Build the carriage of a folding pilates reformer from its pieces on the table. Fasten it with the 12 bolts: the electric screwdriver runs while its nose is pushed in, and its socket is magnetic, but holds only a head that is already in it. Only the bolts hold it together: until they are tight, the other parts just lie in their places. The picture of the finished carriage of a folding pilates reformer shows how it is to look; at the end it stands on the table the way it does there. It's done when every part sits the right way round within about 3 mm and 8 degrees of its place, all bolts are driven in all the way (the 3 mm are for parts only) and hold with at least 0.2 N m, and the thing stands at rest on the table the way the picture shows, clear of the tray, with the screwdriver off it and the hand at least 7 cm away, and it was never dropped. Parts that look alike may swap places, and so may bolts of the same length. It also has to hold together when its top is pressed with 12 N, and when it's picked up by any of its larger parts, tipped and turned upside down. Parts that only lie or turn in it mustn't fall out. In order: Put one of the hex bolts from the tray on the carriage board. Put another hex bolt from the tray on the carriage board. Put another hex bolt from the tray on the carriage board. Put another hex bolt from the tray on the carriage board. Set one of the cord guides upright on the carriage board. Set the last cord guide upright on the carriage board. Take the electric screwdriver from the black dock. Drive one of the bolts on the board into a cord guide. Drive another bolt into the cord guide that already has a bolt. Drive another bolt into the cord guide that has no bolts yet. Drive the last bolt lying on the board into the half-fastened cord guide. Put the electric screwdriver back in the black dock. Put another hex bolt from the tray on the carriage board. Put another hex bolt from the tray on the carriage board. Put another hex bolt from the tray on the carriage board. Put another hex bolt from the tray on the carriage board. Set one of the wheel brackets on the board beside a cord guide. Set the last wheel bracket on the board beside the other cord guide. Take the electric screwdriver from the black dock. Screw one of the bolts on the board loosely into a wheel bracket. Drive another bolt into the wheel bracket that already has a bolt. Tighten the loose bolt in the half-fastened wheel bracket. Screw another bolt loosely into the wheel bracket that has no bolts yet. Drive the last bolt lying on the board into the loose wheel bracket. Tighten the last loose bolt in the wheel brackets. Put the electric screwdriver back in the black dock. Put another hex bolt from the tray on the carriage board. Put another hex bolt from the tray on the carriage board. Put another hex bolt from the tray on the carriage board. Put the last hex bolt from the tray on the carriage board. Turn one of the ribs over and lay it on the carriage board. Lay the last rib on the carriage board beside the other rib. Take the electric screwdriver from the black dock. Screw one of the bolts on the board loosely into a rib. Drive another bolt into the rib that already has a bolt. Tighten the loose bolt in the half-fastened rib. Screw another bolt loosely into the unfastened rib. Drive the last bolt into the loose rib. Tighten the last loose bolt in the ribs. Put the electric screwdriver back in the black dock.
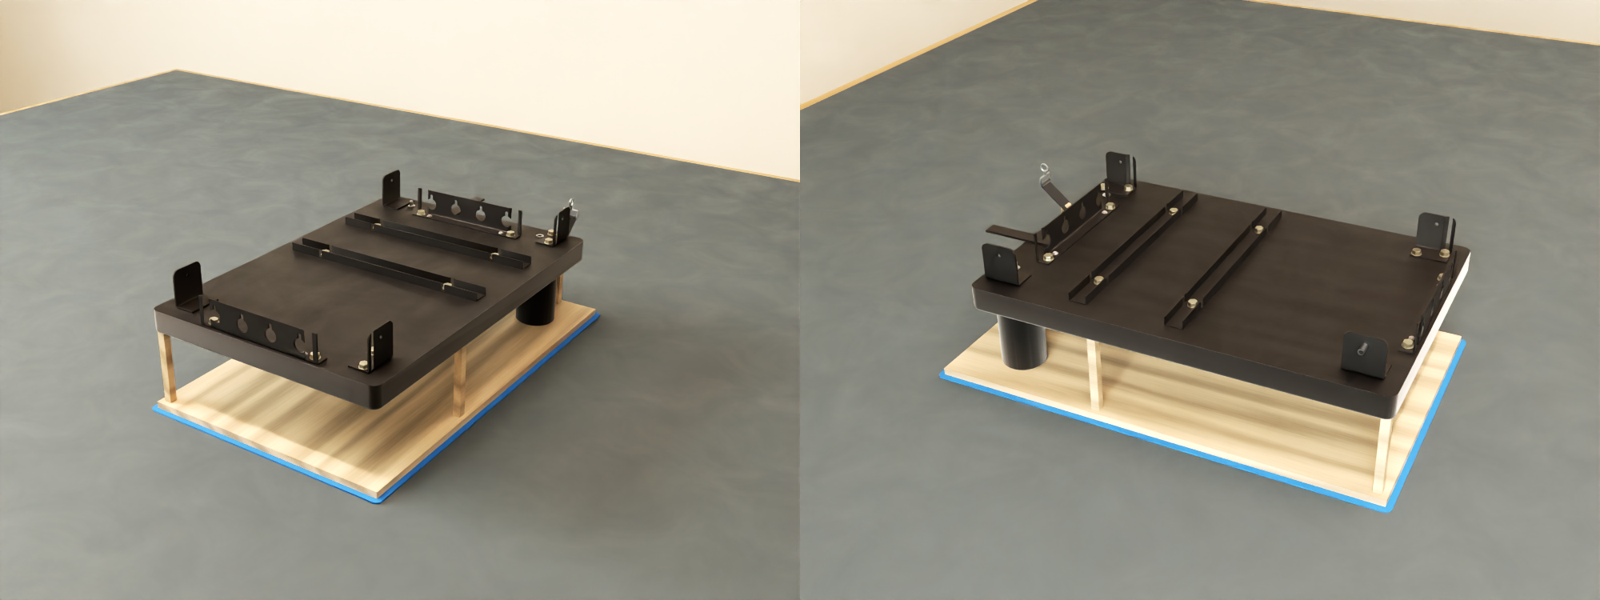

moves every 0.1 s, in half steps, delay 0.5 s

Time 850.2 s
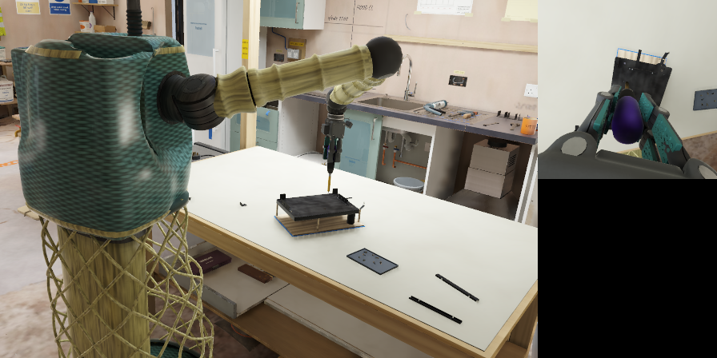C520 R566633698499600498536499407032e578528589

R504500502500492498500
R500498502
hold
hold
hold
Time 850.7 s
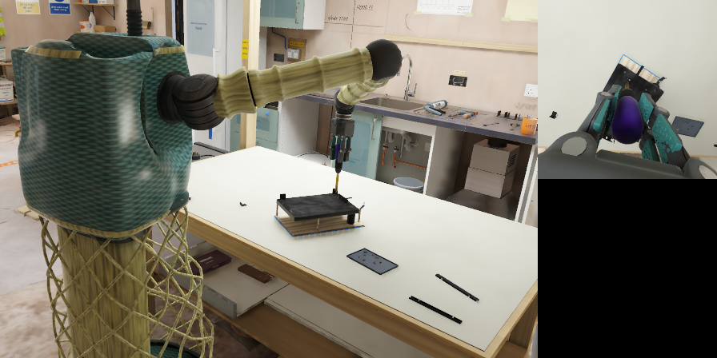C520 R573634700499600497561498421032e578529591

hold
hold
hold
hold
hold
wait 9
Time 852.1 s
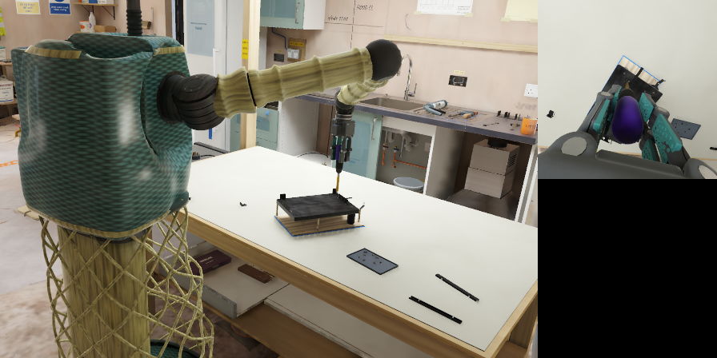C520 R573634700499600497562498422032e578529591

hold
hold
hold
hold
hold
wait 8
